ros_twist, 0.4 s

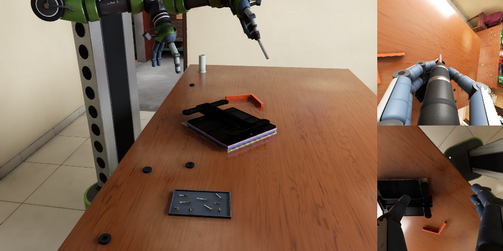R 297 -76 219, 0 0 -100, -96 27 0, 120, tips 0 -69 145, 12 68 147, -12 68 147. L 517 196 319, 63 -22 -74, 43 -69 58, 20, tips 0 21 144, 12 -17 146, -12 -17 146. Base. Camera 1030 -958 511, -53 73 -42, 81 58 -2

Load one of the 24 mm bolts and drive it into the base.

right_twist: {linear: {x: -0.001, y: 0.000, z: 0.000}, angular: {x: 0.00, y: 0.00, z: 0.00}}
right_gripper: {position: 0.120}
right_thumb: {thumb_x: 0.000, thumb_y: 0.000, thumb_z: 0.000}
right_index: {index_x: 0.000, index_y: 0.000, index_z: 0.000}
right_middle: {middle_x: 0.000, middle_y: 0.000, middle_z: 0.000}
left_twist: {linear: {x: -0.096, y: -0.136, z: -0.026}, angular: {x: -0.71, y: 0.33, z: -0.04}}
left_gripper: {position: 0.006}
left_thumb: {thumb_x: 0.000, thumb_y: 0.000, thumb_z: 0.000}
left_index: {index_x: 0.000, index_y: 0.000, index_z: 0.000}
left_middle: {middle_x: 0.000, middle_y: 0.000, middle_z: 0.000}
cmd_vel: {linear: {x: 0.000, y: 0.000}, angular: {z: 0.000}}
